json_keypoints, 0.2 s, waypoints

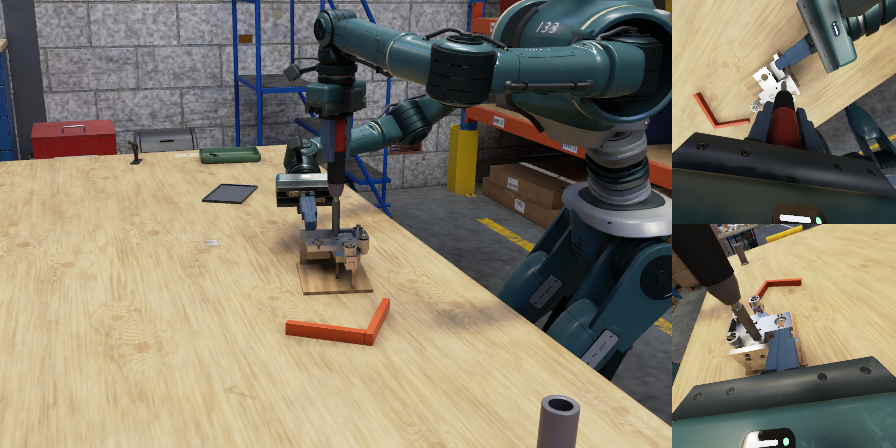R 528 69 844, -6 93 -37, 100 6 0, 0. L 485 88 976, 0 0 -100, -68 -73 0, 31. Base. Camera 585 1378 1267, -7 -95 -31, -100 7 1
{"right": {"points": [534.6, -42.8, 888.4, 517.6, 67.9, 844.3, 537.5, 69.2, 844.3]}, "left": {"points": [485.1, 87.8, 1096.1, 467.2, 69.6, 976.1, 501.9, 107.1, 976.2]}, "base": [0.0, 0.0, 0.000]}

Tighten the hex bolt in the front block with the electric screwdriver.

{"right": {"points": [535.1, -42.9, 885.6, 517.9, 67.4, 840.4, 537.8, 68.7, 840.4]}, "left": {"points": [485.4, 87.9, 1088.1, 477.7, 80.9, 968.2, 491.4, 95.8, 968.1]}}
